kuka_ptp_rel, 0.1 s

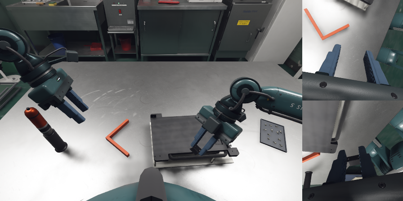R joints 66 57 -77 117 -76 78 111, 333 -147 916, -29 41 -86, -82 -57 1, 23. L joints 81 65 -73 116 -69 83 -26, 383 198 1018, -8 -44 -90, -96 -19 18, 43. Torso joints 397. Base. Head 0 44. Camera 111 0 1329, 72 0 -69, 0 -100 0

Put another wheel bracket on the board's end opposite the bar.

R: PTP_REL {A1 2.00, A2 -4.35, A3 -2.03, A4 -2.69, A5 1.58, A6 -0.08, A7 5.99}
R: GRIP(20.2)
L: PTP_REL {A1 -3.68, A2 0.16, A3 -0.05, A4 0.21, A5 3.30, A6 -5.49, A7 -1.67}
L: GRIP(43.3)
SET_torso({t1 -1.7})
